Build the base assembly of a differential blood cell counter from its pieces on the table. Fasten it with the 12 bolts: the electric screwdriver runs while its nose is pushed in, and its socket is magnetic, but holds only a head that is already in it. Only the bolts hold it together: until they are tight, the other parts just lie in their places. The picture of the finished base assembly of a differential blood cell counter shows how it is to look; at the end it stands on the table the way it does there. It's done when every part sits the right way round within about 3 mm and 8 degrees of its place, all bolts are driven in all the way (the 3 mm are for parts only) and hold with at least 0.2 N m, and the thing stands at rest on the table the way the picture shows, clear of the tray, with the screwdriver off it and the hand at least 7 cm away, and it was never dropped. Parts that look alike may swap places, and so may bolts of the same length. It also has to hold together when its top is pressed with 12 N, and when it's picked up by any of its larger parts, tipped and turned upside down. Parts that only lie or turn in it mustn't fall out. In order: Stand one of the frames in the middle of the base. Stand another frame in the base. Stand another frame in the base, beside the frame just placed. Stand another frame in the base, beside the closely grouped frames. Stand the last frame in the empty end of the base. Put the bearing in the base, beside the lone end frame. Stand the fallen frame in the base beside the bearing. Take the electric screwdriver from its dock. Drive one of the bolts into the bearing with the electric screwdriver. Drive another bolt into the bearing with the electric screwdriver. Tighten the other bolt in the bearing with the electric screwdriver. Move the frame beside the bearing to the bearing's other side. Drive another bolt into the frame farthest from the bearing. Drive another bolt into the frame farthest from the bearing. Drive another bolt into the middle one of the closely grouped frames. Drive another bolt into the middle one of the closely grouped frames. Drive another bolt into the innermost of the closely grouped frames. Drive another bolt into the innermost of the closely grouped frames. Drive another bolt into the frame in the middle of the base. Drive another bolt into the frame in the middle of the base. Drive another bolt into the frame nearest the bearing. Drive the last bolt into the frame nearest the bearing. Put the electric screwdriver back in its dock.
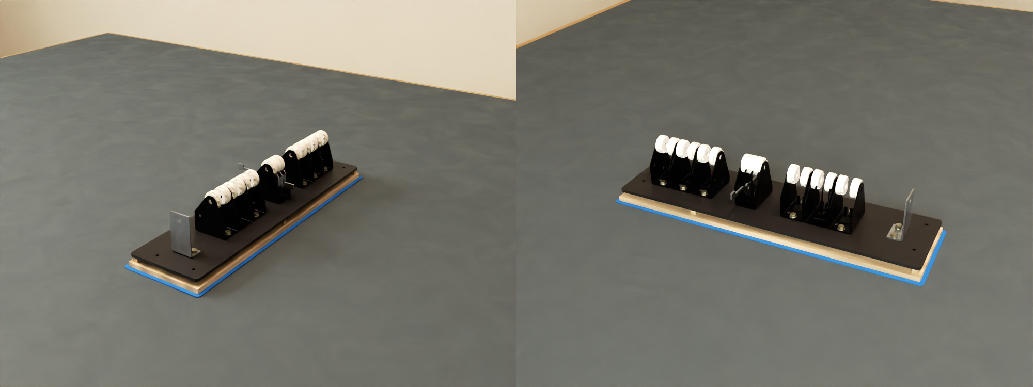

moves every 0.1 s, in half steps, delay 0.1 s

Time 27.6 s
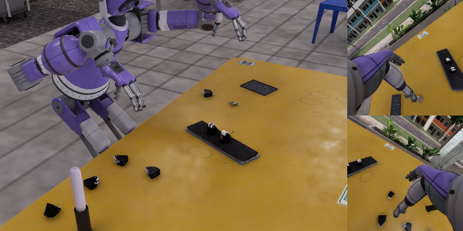C528 R462661574507600504578497437096t515488623i521606624m504606625r487607622e375649598 L548637669500600500416500554096t515512623i521394624m504394625r487393622e533639738

R555528510494486508500
R549516511493488506500e558524484
R536512509495490505500
R520504505
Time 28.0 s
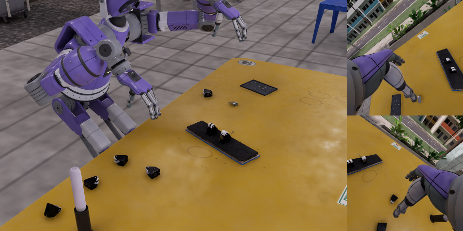C528 R472667576501600500583499445096t515488623i521606624m504606625r487607622e387655595 L548638669500600500416500554096t515512623i521394624m504394625r487393622e534640737

R509500504498498501500
hold
hold
hold
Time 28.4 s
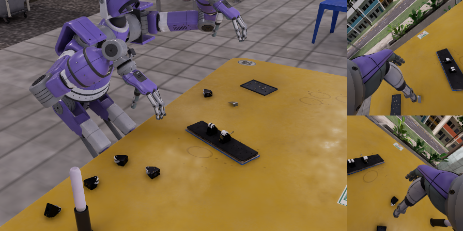C528 R474667576500600499584500446096t515488623i521606624m504606625r487607622e388656594 L548638669500600500416500554096t515512623i521394624m504394625r487393622e534640737

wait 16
Ri499500500m500490500r500497501
Ri497500500m500466493r500476499
Ri495500500m501445471r501442481
Ri495500500m502452457r502440455
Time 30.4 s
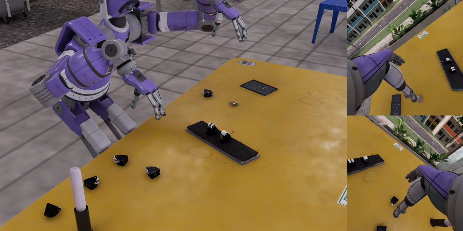C528 R474667576500600499584499446091t515488623i519606624m504582622r487590622e388656594 L548638669500600500416500554096t515512623i521394624m504394625r487393622e534640737

Rm502474462r503463450
Rm501492480
Rm500498493r501500486
Rm500500495r500500494
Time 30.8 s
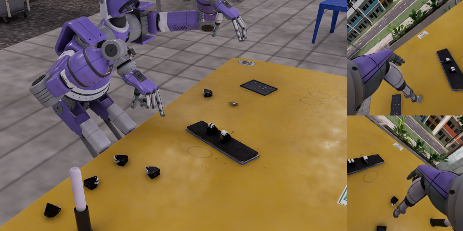C528 R474667576500600499584499446072t515488623i515605624m506544579r490540571e388656594 L548638669500600500416500554096t515512623i521394624m504394625r487393622e534640737

Rm500500496
hold
hold
hold
hold
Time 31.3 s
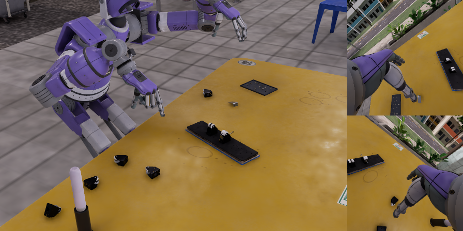C528 R474667576500600499584499446072t515488623i515605624m506543574r490540566e388656594 L548638669500600500416500554096t515512623i521394624m504394625r487393622e534640737

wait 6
R492504500499500502500t500505502i500492502
R477508500495500504500
R454514500491500505500t500509501i500488501
R434520500488500508500t500512500i500488500
R419526500484500511500t500511500i500489500
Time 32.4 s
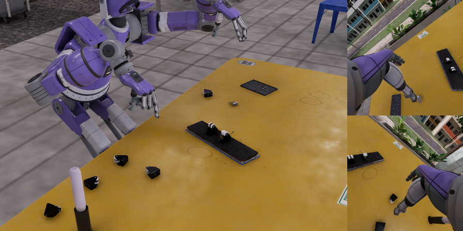C528 R467669576497600495584499446058t515496625i515594626m506543574r490540566e377651597 L548638669500600500416500554096t515512623i521394624m504394625r487393622e534640737

R412528497481502514500t500511500i500489500
R407530495479502514500t500512500i500488500
R404532491479500514500t500512500i500489500
R406534484479500514500t500510500i500495500
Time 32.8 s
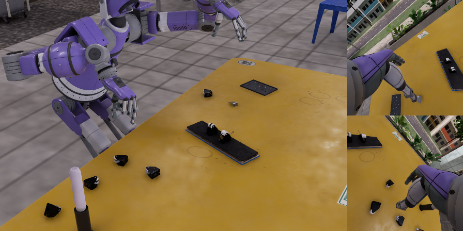C528 R449675575488597480584500446035t515511625i515579626m506543574r490540566e358628610 L548638669500600500416500554096t515512623i521394624m504394625r487393622e534640737

R409536478479502514500t500504500i500498500
R415536470479502514500t500505499i501491498m500500499r500501499e465466547
R420536460478500517500t501516497i502479495m500500497r500500497
R428538449476500517500t502528492i504469490m500500497r500500497
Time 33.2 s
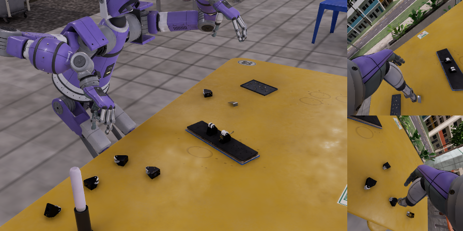C528 R428683568477590464584500445018t516522624i516566624m506543573r490540565e350619621 L548638669500600500416500554096t515512623i521394624m504394625r487393622e534640737

R435540439476502517500t502525493i503478493m500500497r500500497
R445538430477502515500t499489503i498517505m500500502r500500502
R454538424477502515500r500500503
R461536419477500515500i497520505
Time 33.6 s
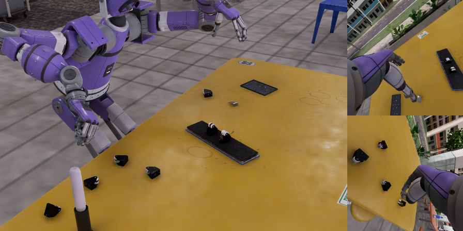C528 R416691554467580450583500444012t516527624i516566625m506543573r490540565e350620621 L548638669500600500416500554096t515512623i521394624m504394625r487393622e534640737

R463536413477500515500m500500501
R469536409477502515500
R473536412477502515500
R477534411479502514500
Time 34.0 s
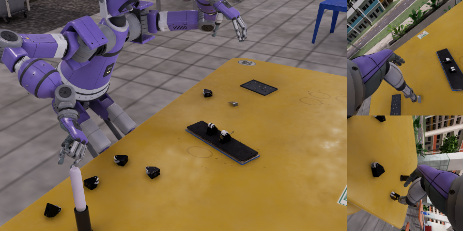C528 R409697538459569440583500444022t515521625i515572626m506543574r490540566e354628614 L548638669500600500416500554096t515512623i521394624m504394625r487393622e534640737

R479530417480500512500
R485530430484500509500
R490532455489500505500
R496524478
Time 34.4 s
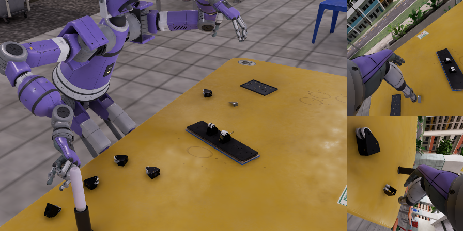C528 R405703522454558433583500444022t515521625i515572626m506543574r490540566e358635608 L548638669500600500416500554096t515512623i521394624m504394625r487393622e534640737

R500512494
hold
hold
R500500500
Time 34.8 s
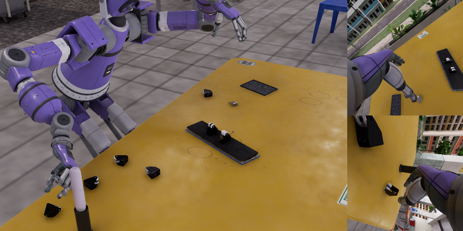C528 R404706520454557432583500444022t515521625i515572626m506543574r490540566e359636608 L548638669500600500416500554096t515512623i521394624m504394625r487393622e534640737

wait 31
R500502500
R499514496
R498530492
R497542488501498502500
